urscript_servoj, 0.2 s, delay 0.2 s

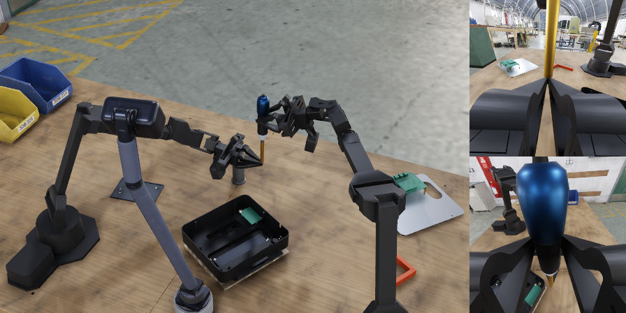R joints 36 19 67 66 63 105, 409 -14 347, -9 94 -33, 100 9 -1, 29. L joints 39 25 96 104 50 58, 408 -7 187, 4 -98 -17, -100 -4 0, 2. Camera -810 -521 1282, 70 34 -63, 42 -91 -2
servoj([0.6243, 0.3278, 1.1735, 1.1530, 1.0979, 1.8409]) # right
rq_move(143) # right
servoj([0.6807, 0.4367, 1.6711, 1.8157, 0.8730, 1.0112]) # left
rq_move(248) # left

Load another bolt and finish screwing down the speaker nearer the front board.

servoj([0.6190, 0.3178, 1.2086, 1.1845, 1.0939, 1.7879]) # right
rq_move(161) # right
servoj([0.6801, 0.4364, 1.6693, 1.8058, 0.8694, 1.0193]) # left
rq_move(255) # left
